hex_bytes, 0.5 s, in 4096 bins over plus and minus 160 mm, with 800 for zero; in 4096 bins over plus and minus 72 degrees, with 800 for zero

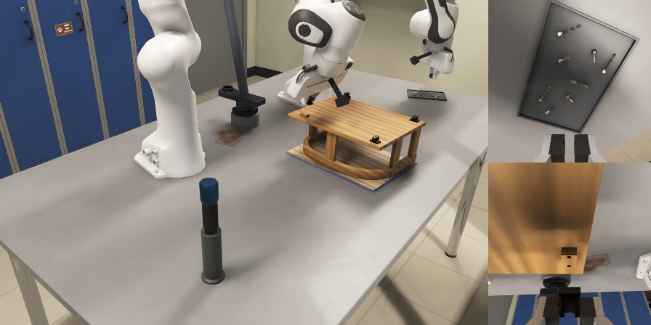R 183 428 1177, -28 91 31, -73 0 -68, 14. L 770 534 1735, 0 100 0, -12 0 99, 7. Camera 620, 0 47 88, 100 0 0

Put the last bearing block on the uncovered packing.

8097F5914800800800FF08007FE800800800800E48
